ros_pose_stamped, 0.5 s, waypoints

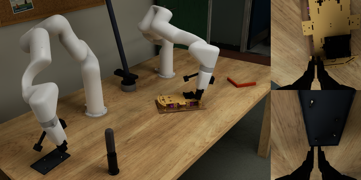R 253 -684 57, -1 21 -98, -100 -6 -1, 10. L 488 61 80, -17 -16 -97, -67 74 0, 5. Camera 1227 -1187 815, -63 64 -44, 73 68 -6
right_pose: {position: {x: 0.2533, y: -0.6844, z: 0.0565}, orientation: {x: -0.722, y: 0.683, z: 0.076, w: 0.075}}
right_gripper: {position: 0.0100}
left_pose: {position: {x: 0.4885, y: 0.0605, z: 0.0803}, orientation: {x: 0.355, y: -0.928, z: 0.044, w: 0.109}}
left_gripper: {position: 0.0053}

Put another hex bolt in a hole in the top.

left_pose: {position: {x: 0.4870, y: 0.0611, z: 0.0782}, orientation: {x: 0.355, y: -0.927, z: 0.044, w: 0.109}}
left_gripper: {position: 0.0000}
